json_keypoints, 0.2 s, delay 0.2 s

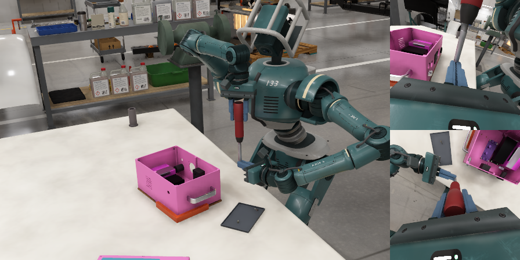R 352 118 305, 1 2 -100, 49 -87 -1, 34. L 352 128 133, -9 -99 -10, -100 9 0, 2. Base. Camera 1348 1114 833, -58 -72 -38, -76 64 -5
{"right": {"points": [351.0, 115.7, 424.5, 338.9, 141.2, 304.8, 365.7, 94.2, 304.3]}, "left": {"points": [362.3, 247.2, 144.5, 341.0, 129.1, 132.9, 362.8, 127.2, 133.0]}, "base": [0.0, 0.0, 0.000]}

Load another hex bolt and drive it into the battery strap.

{"right": {"points": [350.6, 115.6, 426.4, 347.2, 126.6, 306.5, 357.3, 109.0, 306.3]}, "left": {"points": [361.9, 247.3, 145.6, 341.5, 129.1, 135.0, 361.5, 127.3, 135.2]}, "base": [0.0, 0.1, 0.000]}
